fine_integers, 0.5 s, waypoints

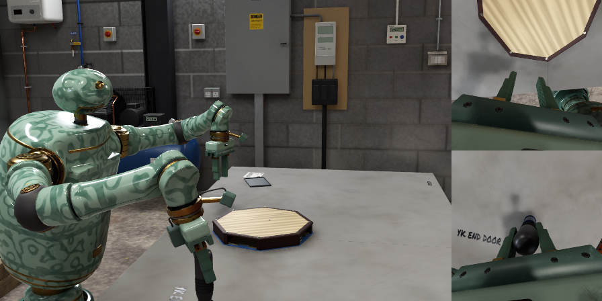R 631 -450 938, 23 14 -96, 51 -86 0, 36. L 468 330 939, 0 0 -100, -34 -94 0, 40. Base. Camera 905 -1406 1373, -23 95 -19, 97 23 -2
63084,-44967,93815,-29344,-7979,-4042,3580,46827,33037,93945,30932,-5396,-44,4009,0,0,0

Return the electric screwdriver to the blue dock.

63028,-45005,93411,-29344,-7991,-4063,2584,46820,33065,93942,30925,-5394,-43,4009,0,3,0
